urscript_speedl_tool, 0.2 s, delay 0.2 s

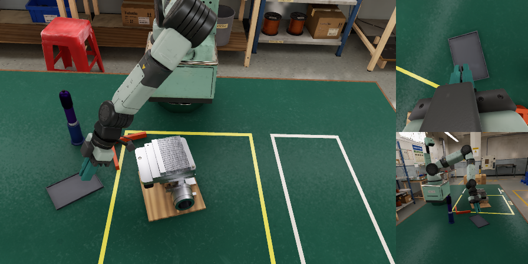R -297 806 630, -46 84 -29, -53 0 85, 9. Camera 869, 3 70 72, 100 -5 0

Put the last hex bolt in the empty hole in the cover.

speedl(in_tool([0.055, -0.013, -0.202, 0.14, -0.32, 0.27]), a=5)
rq_move(234)
